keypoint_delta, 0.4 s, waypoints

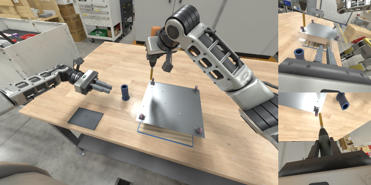R 60 234 440, -20 74 65, -96 -1 -29, 34. L -136 347 357, 94 25 -23, -24 0 -97, 13. Base. Head 16 46. Camera 508, 0 72 70, 100 0 0

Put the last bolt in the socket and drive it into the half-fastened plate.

R500496499467499491532499510 L500500499500500501500500501 B500500500 E501500
